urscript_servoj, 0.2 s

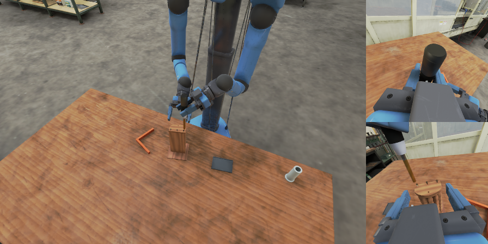R joints -33 -16 118 -29 -34 30, 497 -17 990, 91 28 -31, 29 -96 -1, 94. L joints -9 5 127 33 -73 -25, 549 25 1122, 69 -61 -40, -67 -74 -1, 35. Torso joints 723. Base. Camera 1073 289 1724, -59 -29 -76, -43 90 -1
servoj([-0.5750, -0.2742, 2.0560, -0.4985, -0.5973, 0.5152]) # right
rq_move(0) # right
servoj([-0.1624, 0.0813, 2.2123, 0.5732, -1.2655, -0.4435]) # left
rq_move(160) # left
set_torso([0.723])
set_base([0.000, 0.000, 0.0000])

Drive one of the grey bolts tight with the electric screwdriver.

servoj([-0.5650, -0.2444, 1.9983, -0.5129, -0.5715, 0.5334]) # right
servoj([-0.1630, 0.0934, 2.2013, 0.5757, -1.2734, -0.4307]) # left
rq_move(255) # left
